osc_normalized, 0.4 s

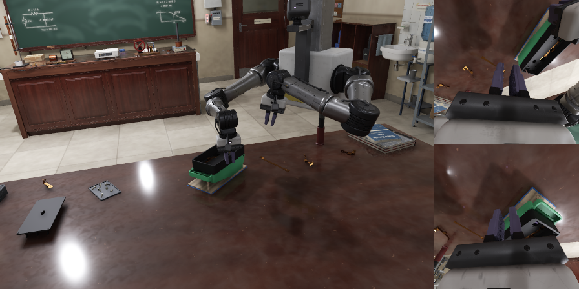R 593 -7 170, -1 2 -100, 82 -57 -2, 14. L 434 74 308, 10 -15 -98, 46 -87 18, 14. Base. Camera 1435 861 779, -61 -68 -41, -73 69 -6

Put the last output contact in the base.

[0.000, 0.000, 0.000, 0.000, 0.000, 0.000, 0.71, 0.000, 0.000, 0.000, 0.000, 0.000, 0.000, 0.70, -0.296, -0.520, 0.406]
